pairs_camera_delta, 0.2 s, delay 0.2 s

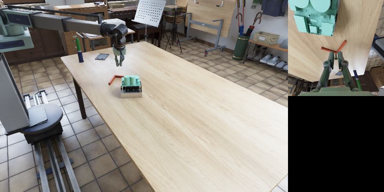R -162 -210 1195, -13 65 75, -95 14 -28, 11. Base. Camera 1428, 1 -84 -55

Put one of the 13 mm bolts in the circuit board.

position x=+6 y=+23 z=-35 rotation rx=+10.0 ry=+12.1 rz=+10.6 grip=-4
